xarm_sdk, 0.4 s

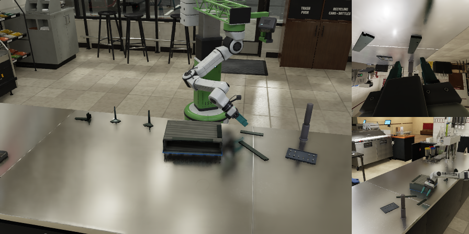R 827 -141 71, 42 64 -64, -90 39 -21, 50. Base. Camera 2322 -1020 965, -85 26 -45, 30 95 -1
arm.set_servo_cartesian([826.6, -141.5, 70.6, -161.8, 47.9, -99.5])
arm.set_gripper_position(454)
base.move(0.0, 0.0, 0.0)

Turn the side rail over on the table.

arm.set_servo_cartesian([804.9, -154.1, 60.2, -179.3, 54.8, -128.1])
arm.set_gripper_position(482)
